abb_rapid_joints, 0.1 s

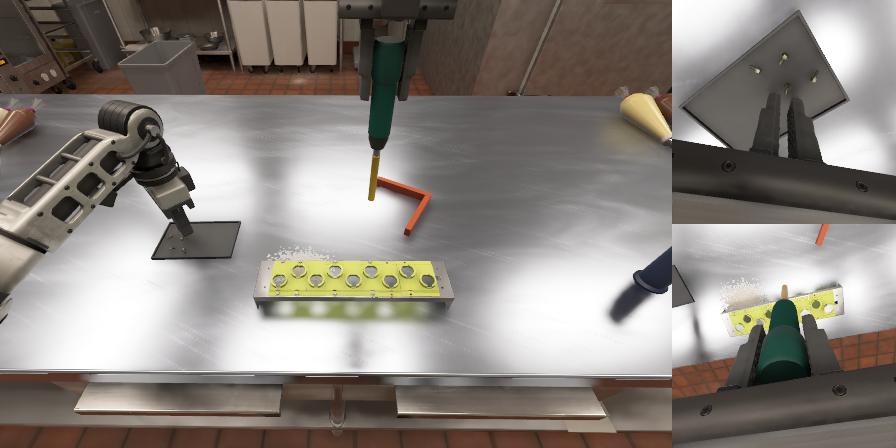R joints 112 15 -86 70 -74 105 -122, 487 -57 307, 2 1 -100, 0 -100 -1, 34. L joints 52 35 -39 76 -127 105 155, 524 294 32, 0 0 -100, 73 68 0, 9. Torso joints 326. Base. Head 0 45. Camera 122 0 442, 71 0 -71, 0 -100 0
T_ROB_R: MoveAbsJ [111.8,15.4,-85.9,70.4,-73.7,105.0,-121.9], vmax, fine, tool0;
T_ROB_R: g_MoveTo 34.3;
T_ROB_L: MoveAbsJ [51.8,35.4,-38.7,76.5,-127.2,105.1,155.0], vmax, fine, tool0;
T_ROB_L: g_MoveTo 9.0;
Set_torso [326.1];
Set_base [0.0,0.0,0.0];
Set_head [0.1,44.9];

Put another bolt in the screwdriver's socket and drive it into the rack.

T_ROB_R: MoveAbsJ [111.9,15.4,-85.8,70.4,-73.7,105.1,-121.9], vmax, fine, tool0;
T_ROB_R: g_MoveTo 24.6;
T_ROB_L: MoveAbsJ [51.5,35.3,-38.8,75.9,-127.3,104.5,154.9], vmax, fine, tool0;
T_ROB_L: g_MoveTo 9.5;
Set_base [0.1,0.0,0.0];
